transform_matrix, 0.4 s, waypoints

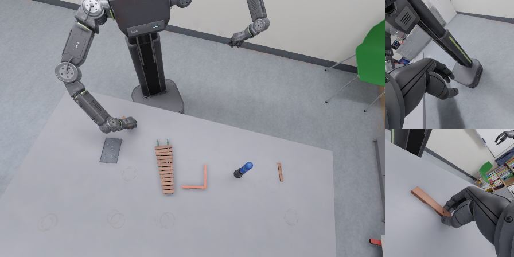R 448 -247 13, -1 1 -100, -36 93 1, 14, tips 13 23 105, 20 49 107, 5 49 106, -8 34 55, -18 33 50. L 253 497 229, 0 1 -100, 55 83 1, 21, tips 12 -22 105, 20 -56 105, 5 -56 105, -8 -34 56, -18 -33 50. Base. Camera 1027 -134 1137, -35 19 -92, 36 93 5
right matrix: -0.933 -0.360 -0.007 0.448 -0.360 0.933 0.006 -0.247 0.004 0.008 -1.000 0.013; gripper: 0.014; thumb: 0.013 0.023 0.105; index: 0.020 0.049 0.107; middle: 0.005 0.049 0.106; ring: -0.008 0.034 0.055; little: -0.018 0.033 0.050
left matrix: -0.835 0.550 0.002 0.253 0.550 0.835 0.008 0.497 0.002 0.008 -1.000 0.229; gripper: 0.021; thumb: 0.012 -0.022 0.105; index: 0.020 -0.056 0.105; middle: 0.005 -0.056 0.105; ring: -0.008 -0.034 0.056; little: -0.018 -0.033 0.050
base: 0.000 0.000 0.000

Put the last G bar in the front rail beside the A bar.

right matrix: -0.933 -0.360 -0.006 0.449 -0.360 0.933 0.003 -0.248 0.005 0.005 -1.000 0.013; gripper: 0.000; thumb: 0.014 0.039 0.100; index: 0.019 0.043 0.103; middle: 0.005 0.044 0.103; ring: -0.008 0.034 0.052; little: -0.017 0.033 0.048
left matrix: -0.835 0.550 0.001 0.253 0.550 0.835 0.007 0.496 0.003 0.006 -1.000 0.229; middle: 0.005 -0.057 0.105; ring: -0.008 -0.034 0.055; little: -0.018 -0.033 0.049
